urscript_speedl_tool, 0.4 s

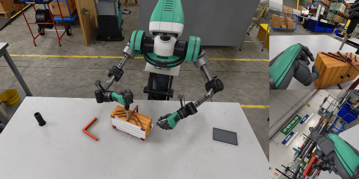R 1 668 697, 91 -21 36, 34 -14 -93, 0, tips 67 94 80, 22 33 67, 5 30 59, -11 28 54, -27 33 65. L 129 902 661, -81 55 20, 39 25 89, 5, tips 17 -33 107, 18 -62 108, 6 -44 74, -10 -41 66, -21 -39 59. Base. Camera 1053, -1 69 73, 100 1 0

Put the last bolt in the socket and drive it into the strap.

speedl(in_tool([0.002, 0.004, 0.001, 0.00, 0.00, 0.00]), a=5) # right
rq_move(255) # right
set_thumb([0.000, 0.000, 0.000]) # right
set_index([0.000, 0.000, 0.000]) # right
set_middle([0.000, 0.000, 0.000]) # right
set_ring([0.000, 0.000, 0.000]) # right
set_little([0.000, 0.000, 0.000]) # right
speedl(in_tool([0.000, 0.000, 0.000, 0.00, 0.00, 0.00]), a=5) # left
rq_move(242) # left
set_thumb([0.000, 0.000, 0.000]) # left
set_index([0.000, 0.000, 0.000]) # left
set_middle([0.000, 0.000, 0.000]) # left
set_ring([0.000, 0.000, 0.000]) # left
set_little([0.000, 0.000, 0.000]) # left
set_base([0.000, 0.000, 0.000])
